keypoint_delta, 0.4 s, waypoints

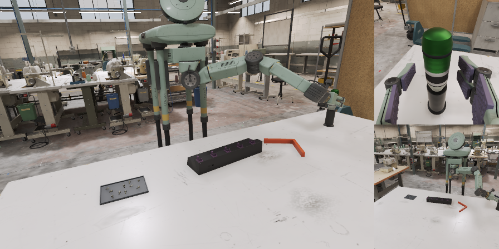R 727 297 1054, 74 34 58, 62 0 -78, 70. Base. Camera 429, -2 34 94, 100 6 0

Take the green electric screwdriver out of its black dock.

R504503504526499468476499531
